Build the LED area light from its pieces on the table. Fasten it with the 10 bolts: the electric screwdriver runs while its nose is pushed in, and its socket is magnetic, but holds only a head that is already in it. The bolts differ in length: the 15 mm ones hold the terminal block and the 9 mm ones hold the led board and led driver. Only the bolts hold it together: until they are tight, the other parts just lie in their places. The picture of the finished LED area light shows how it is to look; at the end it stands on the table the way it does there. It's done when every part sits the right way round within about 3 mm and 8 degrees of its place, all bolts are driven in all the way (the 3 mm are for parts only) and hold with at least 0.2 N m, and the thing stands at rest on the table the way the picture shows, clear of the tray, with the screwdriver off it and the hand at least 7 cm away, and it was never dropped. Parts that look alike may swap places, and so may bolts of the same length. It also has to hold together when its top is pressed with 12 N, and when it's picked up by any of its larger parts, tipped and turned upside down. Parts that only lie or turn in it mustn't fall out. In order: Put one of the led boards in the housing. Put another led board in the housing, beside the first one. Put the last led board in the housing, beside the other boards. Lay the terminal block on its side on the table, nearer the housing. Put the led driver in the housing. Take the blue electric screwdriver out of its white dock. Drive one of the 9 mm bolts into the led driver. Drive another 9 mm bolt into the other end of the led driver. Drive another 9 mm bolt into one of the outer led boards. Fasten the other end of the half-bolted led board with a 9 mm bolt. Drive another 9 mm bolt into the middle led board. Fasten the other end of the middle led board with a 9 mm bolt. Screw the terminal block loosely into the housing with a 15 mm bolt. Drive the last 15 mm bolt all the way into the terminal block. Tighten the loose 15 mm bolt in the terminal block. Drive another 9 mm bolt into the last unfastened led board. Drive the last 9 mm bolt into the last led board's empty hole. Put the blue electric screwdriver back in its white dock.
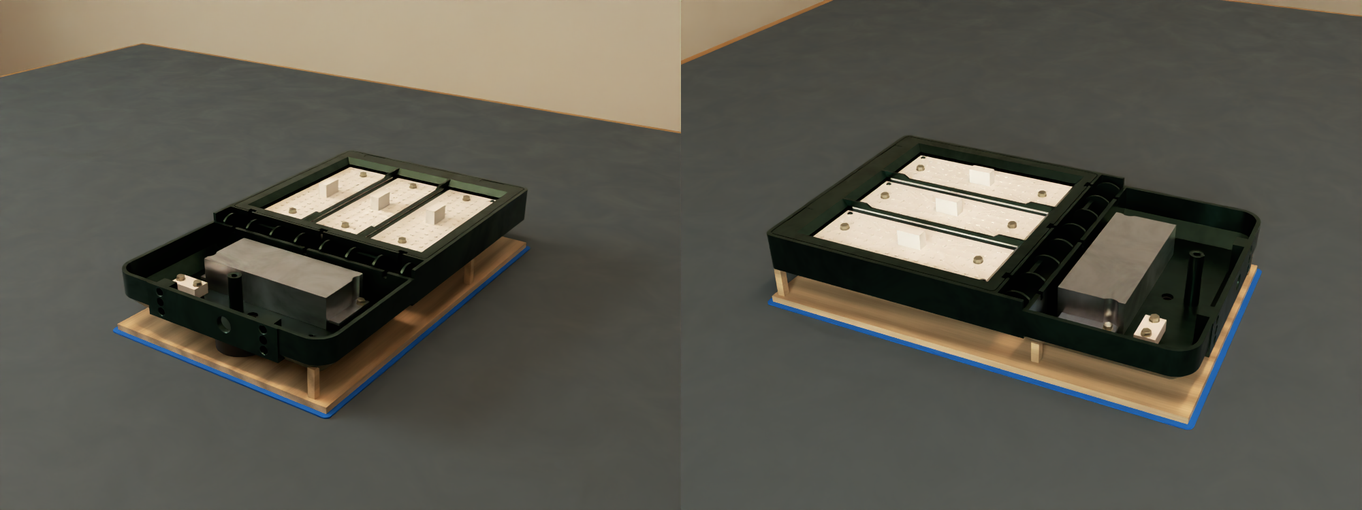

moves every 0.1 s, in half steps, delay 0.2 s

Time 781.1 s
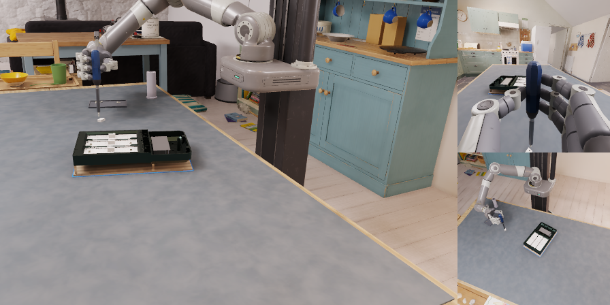C522 R387577617525500403403500475021t500476676i530520678m500520678r470520678e447512698

hold
hold
hold
hold
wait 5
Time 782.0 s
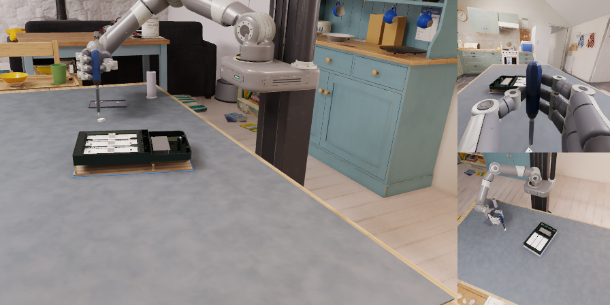C522 R387577617525500403403500475021t500476676i530520678m500520678r470520678e447512698

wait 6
Rr500490496
hold
hold
Rm500488496
hold
hold
hold
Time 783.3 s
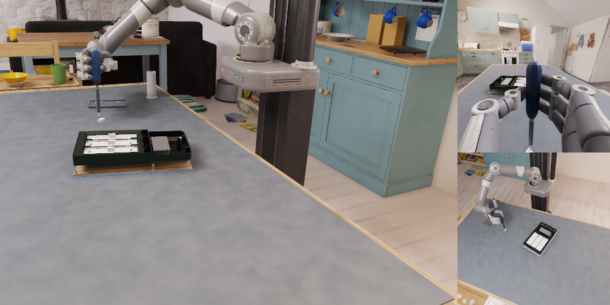C522 R387577617525500403403500475021t500476676i530520678m500520678r470520677e447512698

hold
hold
hold
hold
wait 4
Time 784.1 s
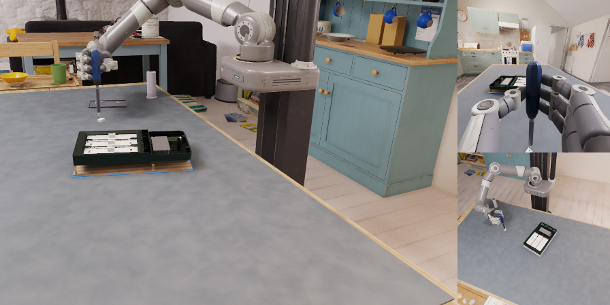C522 R387577617525500403403500475021t500476676i530520678m500520678r470520677e447512698

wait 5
R500502500
R501508502501500498500i500490497
R501510504
R501508502
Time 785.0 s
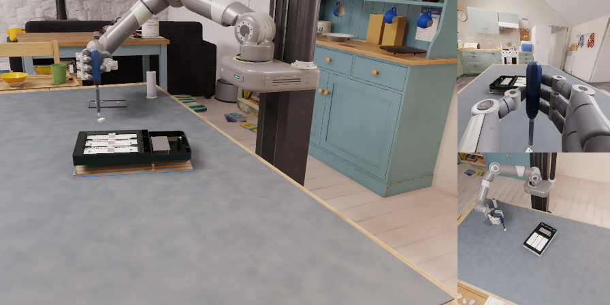C522 R387577617525500403403500475021t500476676i530520678m500520678r470520677e447512698

R500506500
Ri500490496
hold
hold
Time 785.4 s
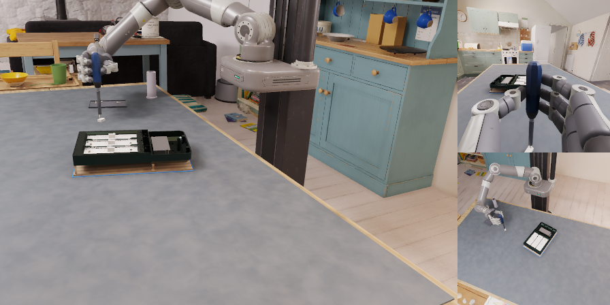C522 R387579617525500403403501475021t500476676i530520678m500520678r470520677e447513698

hold
hold
hold
hold
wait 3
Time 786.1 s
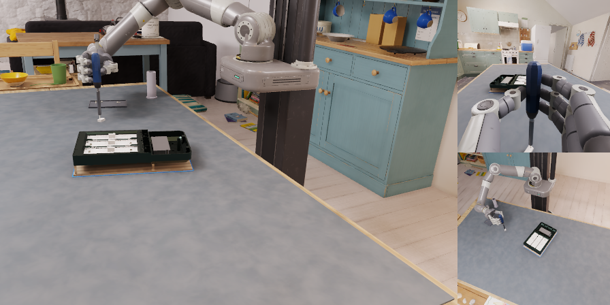C522 R387579617525500403403501475021t500476676i530520678m500520678r470520677e447513698

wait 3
Rr500491497
R500498500
hold
R499498502
Ri500490497
